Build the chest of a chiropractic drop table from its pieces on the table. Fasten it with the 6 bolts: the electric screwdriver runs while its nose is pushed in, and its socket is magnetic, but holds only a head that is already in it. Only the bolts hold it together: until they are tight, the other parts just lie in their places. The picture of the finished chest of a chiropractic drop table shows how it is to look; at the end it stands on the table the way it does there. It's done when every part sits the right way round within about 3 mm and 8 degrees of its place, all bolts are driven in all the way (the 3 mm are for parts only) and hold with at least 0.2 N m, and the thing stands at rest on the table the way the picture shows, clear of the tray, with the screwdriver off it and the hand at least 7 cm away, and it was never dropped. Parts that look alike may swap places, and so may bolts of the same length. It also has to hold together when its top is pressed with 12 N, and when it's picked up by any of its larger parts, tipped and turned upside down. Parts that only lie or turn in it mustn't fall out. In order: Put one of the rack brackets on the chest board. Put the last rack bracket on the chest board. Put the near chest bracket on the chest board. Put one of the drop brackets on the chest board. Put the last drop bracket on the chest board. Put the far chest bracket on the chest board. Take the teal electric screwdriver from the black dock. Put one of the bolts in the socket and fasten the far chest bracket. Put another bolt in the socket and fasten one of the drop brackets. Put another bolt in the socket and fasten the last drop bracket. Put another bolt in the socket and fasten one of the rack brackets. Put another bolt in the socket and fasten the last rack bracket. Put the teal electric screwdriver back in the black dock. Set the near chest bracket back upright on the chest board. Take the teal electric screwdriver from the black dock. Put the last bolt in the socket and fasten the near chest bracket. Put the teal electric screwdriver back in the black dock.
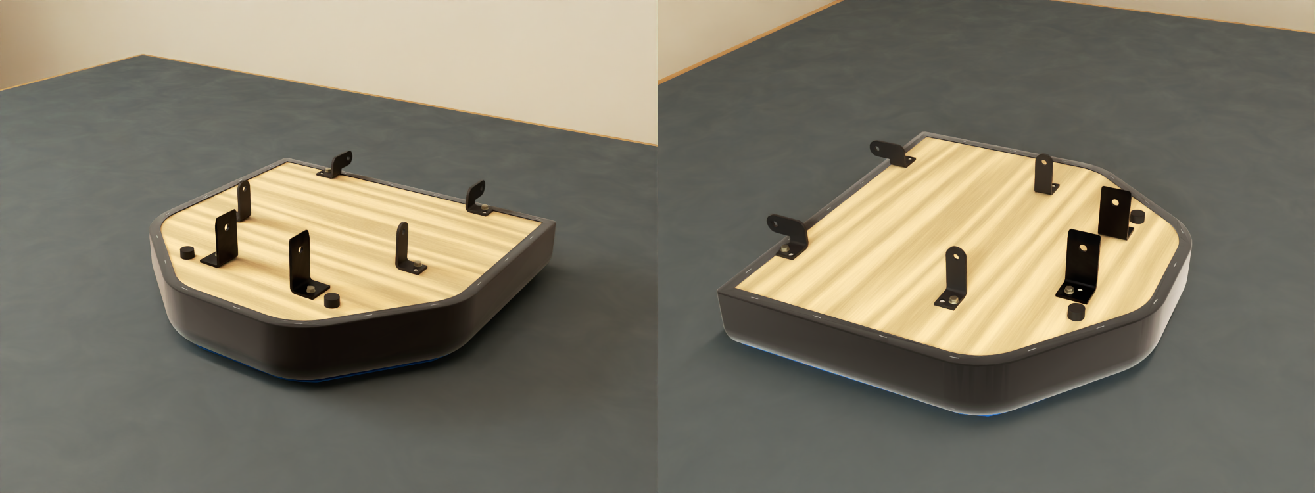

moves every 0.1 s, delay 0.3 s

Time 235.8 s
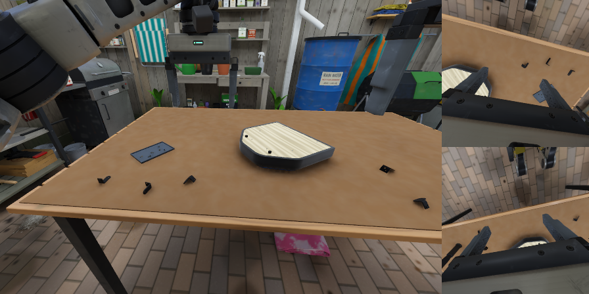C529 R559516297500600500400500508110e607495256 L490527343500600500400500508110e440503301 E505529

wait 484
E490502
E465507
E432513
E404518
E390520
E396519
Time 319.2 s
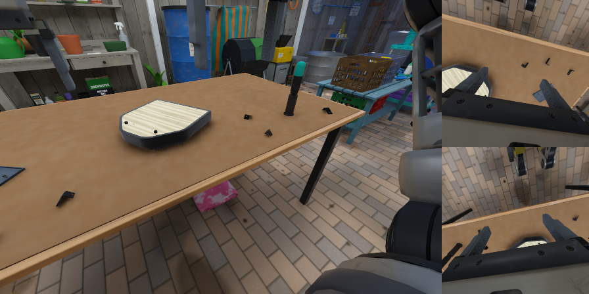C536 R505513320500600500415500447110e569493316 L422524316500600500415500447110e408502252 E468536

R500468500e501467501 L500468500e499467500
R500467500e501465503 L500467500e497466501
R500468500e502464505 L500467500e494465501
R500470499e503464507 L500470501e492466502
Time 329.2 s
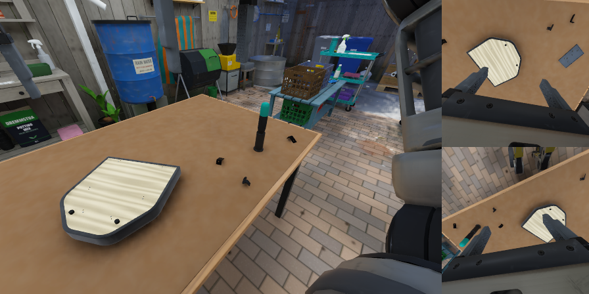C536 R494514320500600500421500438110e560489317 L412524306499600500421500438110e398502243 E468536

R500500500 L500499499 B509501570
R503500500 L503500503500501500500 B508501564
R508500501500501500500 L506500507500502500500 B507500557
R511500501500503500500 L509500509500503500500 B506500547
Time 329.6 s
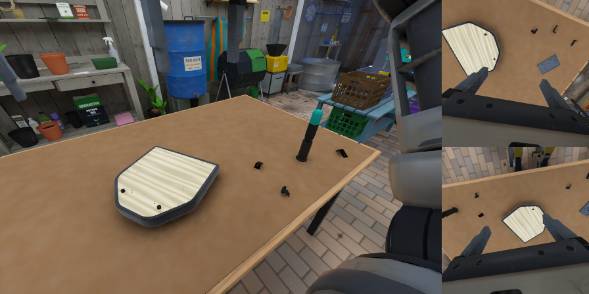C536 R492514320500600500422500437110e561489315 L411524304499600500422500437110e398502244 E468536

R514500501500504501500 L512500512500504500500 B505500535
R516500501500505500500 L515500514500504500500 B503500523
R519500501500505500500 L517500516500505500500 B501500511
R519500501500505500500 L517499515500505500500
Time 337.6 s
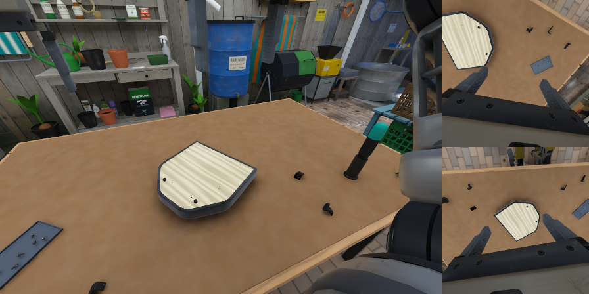C537 R507514320500600500414500449110e571492314 L425524318500600500414500449110e408500255 E469537

hold
hold
hold
hold
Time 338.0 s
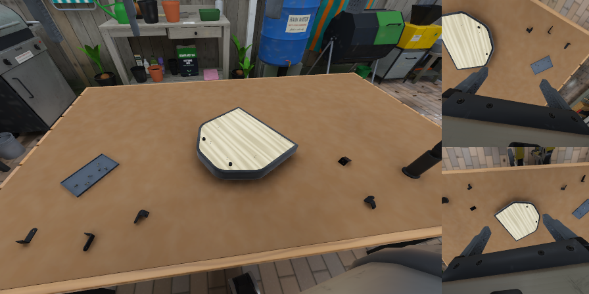C548 R534509316500600500403500477110e593488291 L454520337500600500403500476110e420496282 E486548

hold
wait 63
L499503499500499500500
L498508498500498500500
L495518495500496500500e484502495
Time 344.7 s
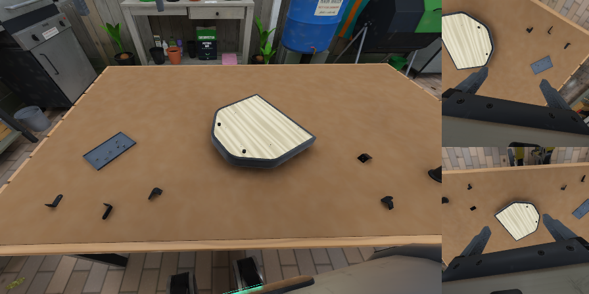C550 R537509314500600500402500480110e596487288 L458519339500600500402500480110e422496285 E489550

L492529492500494500500e475501490
L489536489500491500492
L488539488500490500500e471511490
L488539487500490499474
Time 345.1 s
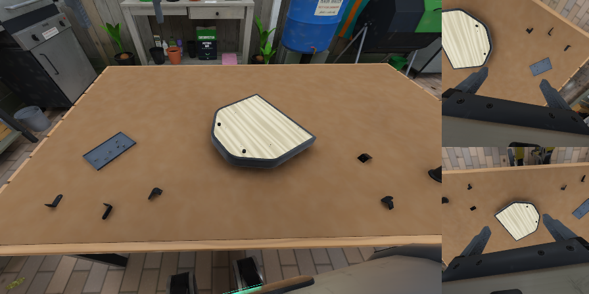C550 R537509314500600500402500480110e595487288 L456527337500600500403500475110e415497283 E489550

L489535487499490499500
L490532488499491500466
L491529489500492500500
L490528488500491500473
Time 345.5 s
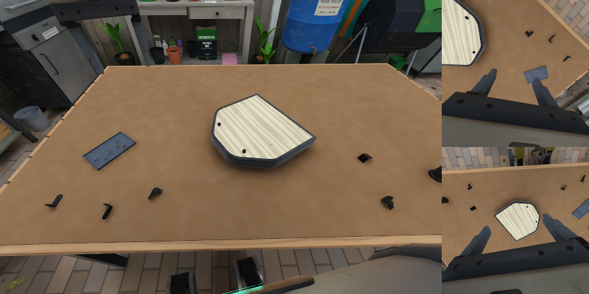C550 R537509314500600500402500480110e596487288 L452541332500600500408500462077e406501280 E489550

L489530486500490500500
L488534485500489500493
L486537483500487500500
L483539482500486500500e480513484
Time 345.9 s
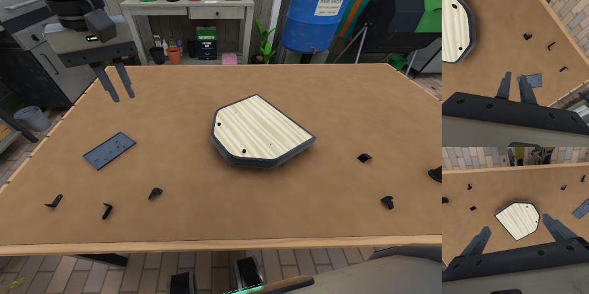C550 R537509314500600500402500480110e596487288 L447556326500600500415500448020e396508275 E489550

L481540480500484500500
L480541478499483500500
L480540478499482500500
L479539477500481500500
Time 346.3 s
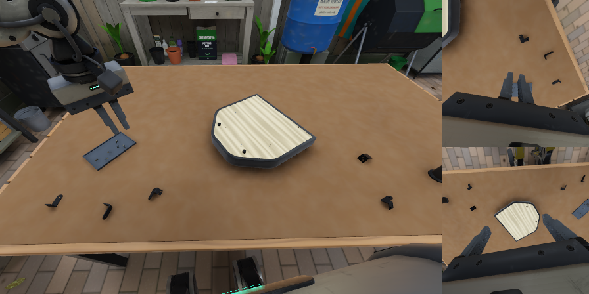C550 R537509314500600500402500480110e596488288 L440574318500600500428500430013e387515269 E489550

L479538474500480500500
L478535472500480500500
L476531471500479500500
L478527474500481500500
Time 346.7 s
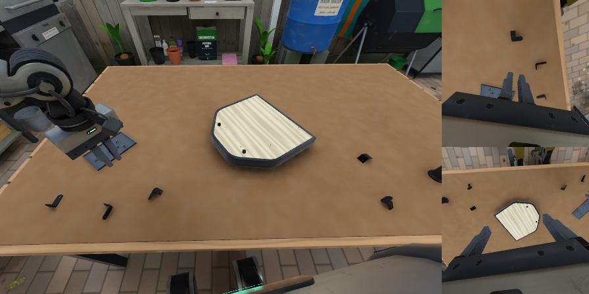C550 R537509314500600500402500480110e596488288 L430591308500600500451500413013e379523259 E489550

L482524479500485500500
L488521486500490501500
L494516493500494500500
L497509498
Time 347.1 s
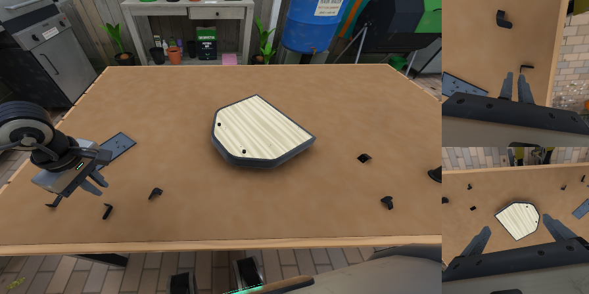C550 R537509314500600500402500480110e596488288 L421604297500600500477500403013e373528247 E489550

Le501497502
hold
hold
hold
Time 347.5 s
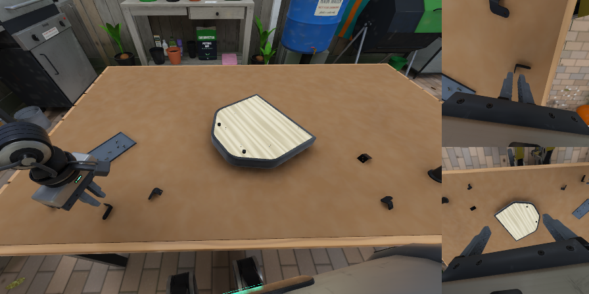C550 R537509314500600500402500480110e596488288 L419609295500600500482500402013e373530245 E489550

hold
hold
hold
hold
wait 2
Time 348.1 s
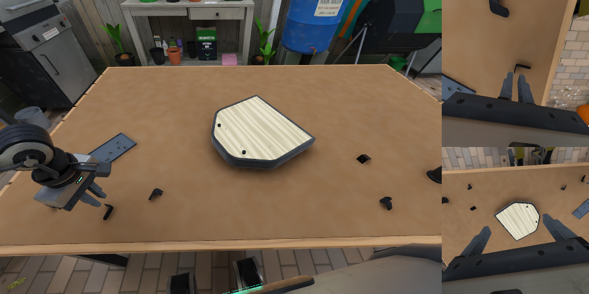C550 R537510314500600500402500480110e596488288 L419609295500600500482500402013e373530245 E489550

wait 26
L500501500
L500504500
L500508500
L500512500
L499516500
L499517501
L500515501
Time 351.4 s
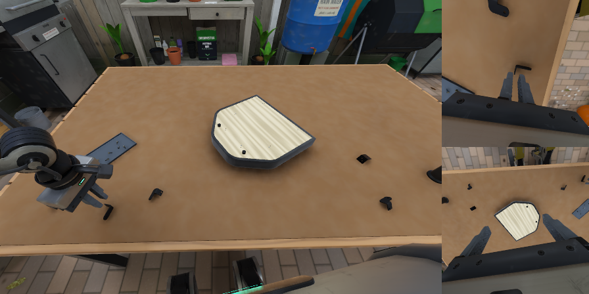C550 R537510314500600500402500480110e596488288 L420611295500600500482500402013e373531246 E489550

L501510501
L500507501
hold
hold
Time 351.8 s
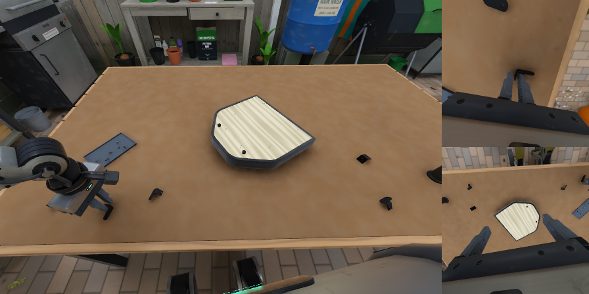C550 R537510314500600500402500480110e596488288 L419618295500600500482500402013e374534248 E489550

L500499500500500500488
hold
L500500500
hold
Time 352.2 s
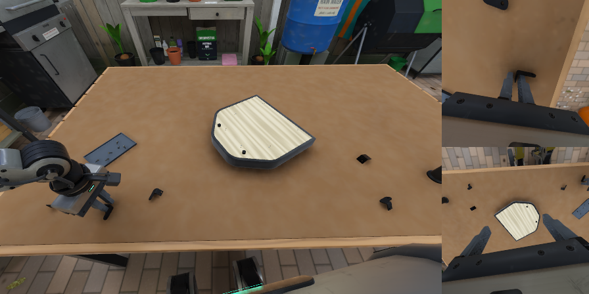C550 R537510314500600500402500480110e596488288 L419619295500600500482500402002e374534248 E489550

hold
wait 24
R496501501500499501500 L500498500
R490503502501497501492e497494497 L501494500
R482506502502494502500 L501489501500499499500
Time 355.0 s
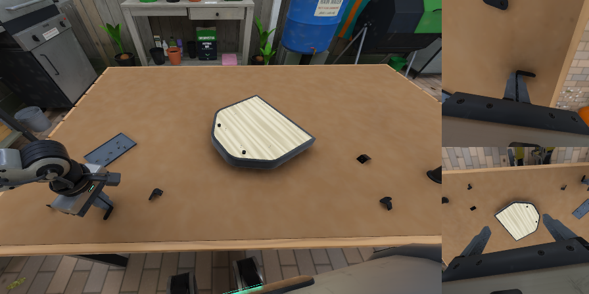C550 R537510314500600500402500480110e596488288 L419619295500600500482500402002e374534248 E489550

R473509502502492503475 L501485501499497498500
R469511504502491504500e487497508 L504481502497495496500
R468512504503491504465 L508477503495492494500
R472511502503492504500 L512476504493488492500
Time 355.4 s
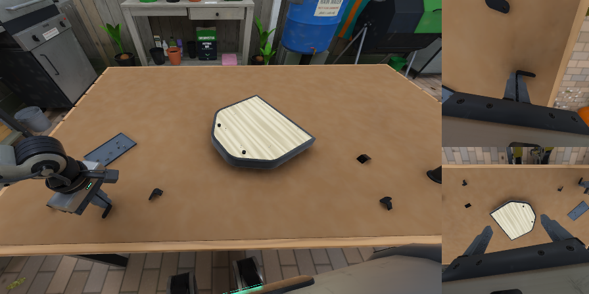C550 R530512315497600502404497472076e593486289 L420615296502600500484500401002e373533247 E489550

R478510501502493503471 L515478505491485489500
R479511501502493503500 L518479506489483488500
R475513500503492504494 L519479506488482487500e504495510
R468516499504490504500 L519479507486482487500
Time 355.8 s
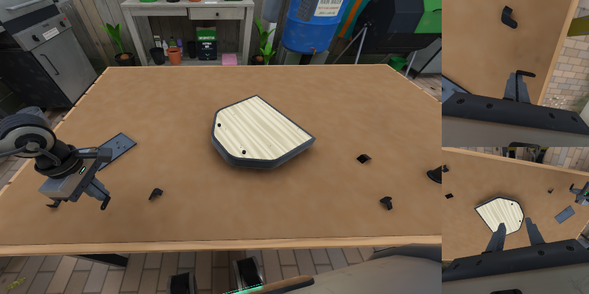C550 R518517316491600505408494461018e588486293 L425605297515599491501491400002e374530248 E489550

R462520499505488504500 L518480508485482488500
R458524499506487505500e479503511 L519482508484482489500
R456527498506486506500 L519483508483483489500
R456529496507485505500 L519483508482484489500
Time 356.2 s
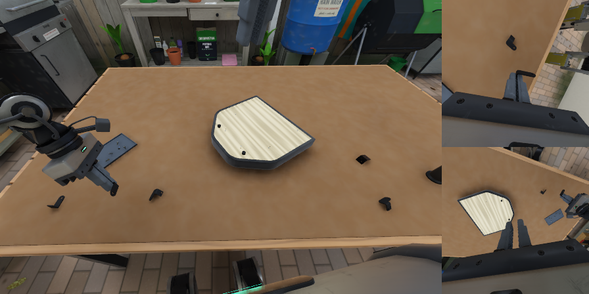C550 R504525316485598509416492447012e581487298 L433597300537590478523469408002e375530253 E489550

R456530496507485505500 L519483508481484490500
R457531494507486505500e473506512 L518484507480485491500
R458531492508486505500 L518484507479486491500
R461533491508487505500 L518485507479488492500e510503515
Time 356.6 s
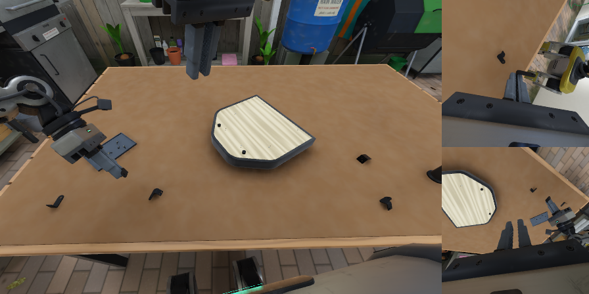C550 R485537315475596514430492429012e570489304 L441588304557575467537441429002e379531259 E489550

R464537491507488504500 L517486508480489492500
R470538493506491503500 L515488508482491493500
R477537496505493502500 L512490506484493495500
R484528499503496502500 L509493504488495497500
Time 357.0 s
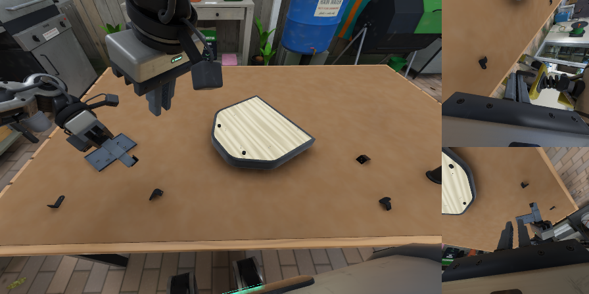C550 R467553311466592518446497416012e557493309 L449583307572556459540418459002e383534265 E489550

R491518502 L506495503493497498500
R496509502 L503497501496498498500
R499504501500500500500
hold
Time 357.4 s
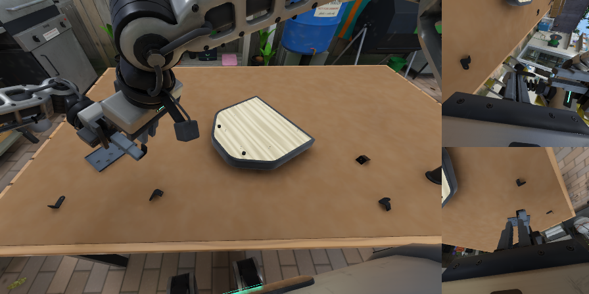C550 R460565310463591520452500413012e549498311 L453579309579543456537410478002e385536268 E489550

hold
hold
hold
hold
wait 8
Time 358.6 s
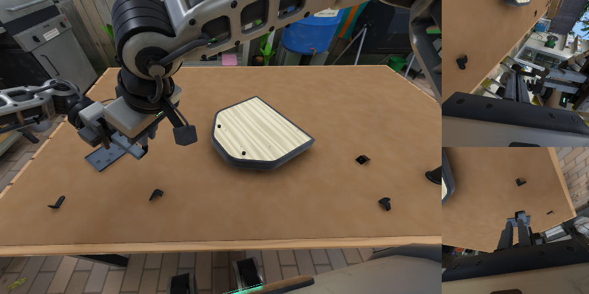C550 R460566311463591520452500413012e549499312 L453579309579542456537409480002e385537268 E489550

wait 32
R499502501
R497504501
R496508501
R495511502
R495512503
R496513503
R497510502
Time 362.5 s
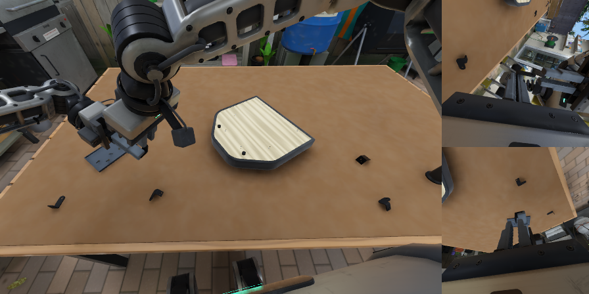C550 R458569311463591520452500412012e547501312 L453579309579542456537409480002e385537268 E489550

R497506501
R498503500
hold
hold
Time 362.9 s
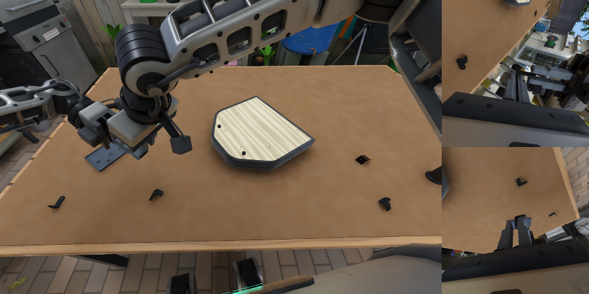C550 R456574312463591520451500413012e545503313 L453579309579542456537409480002e385537268 E489550

R501500500500500500488
hold
hold
R500500500
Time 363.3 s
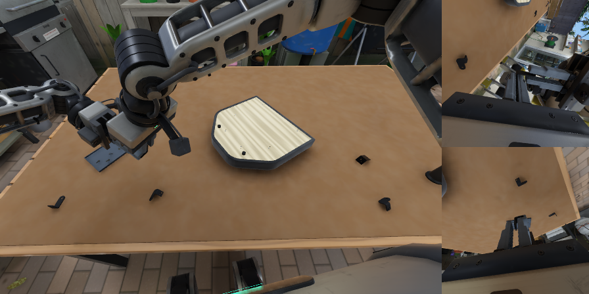C550 R456574312463591520451500413011e545503313 L453579309579542456537409480002e385537268 E489550

hold
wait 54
L500500500500500500514
L500500500500500500508
hold
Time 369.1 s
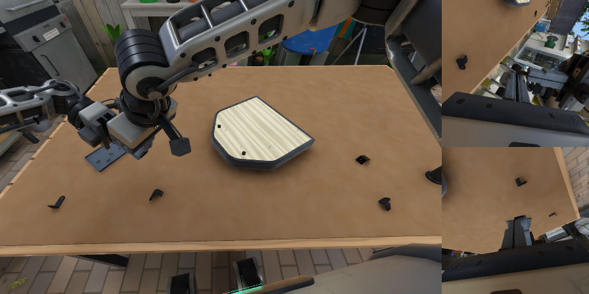C550 R456574312463591520451499413001e545503313 L453579309579542456537409480002e385537268 E489550

hold
hold
L498499501
L496498503
L492495505
